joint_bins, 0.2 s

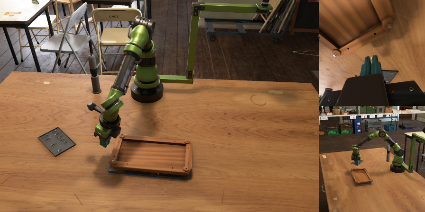R joints -6 38 -21 90 -23 69 -94, 440 -121 77, -13 -25 -96, 92 -40 -3, 6. Camera 1166 121 830, -79 -4 -61, -6 100 1

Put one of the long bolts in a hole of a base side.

102 128 126 133 99 123 127 0
